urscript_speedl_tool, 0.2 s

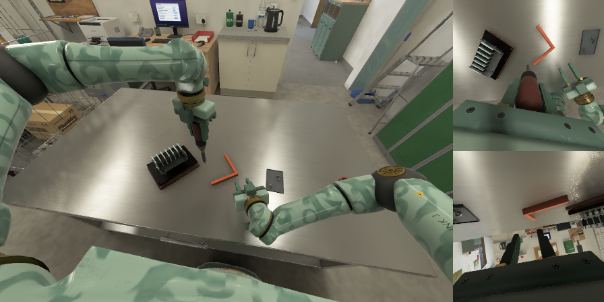R 62 534 286, -20 48 86, -97 0 -22, 34. L -88 336 352, 0 100 0, 87 0 -50, 37. Base. Head 10 50. Camera 626, 0 77 64, 100 0 0

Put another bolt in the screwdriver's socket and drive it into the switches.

speedl(in_tool([0.039, -0.156, 0.019, 0.22, 1.17, 0.15]), a=5) # right
rq_move(175) # right
speedl(in_tool([0.023, -0.194, 0.013, 0.00, 0.00, 0.00]), a=5) # left
rq_move(192) # left
set_base([0.000, 0.000, 0.00])
set_head([0.00, 0.00])
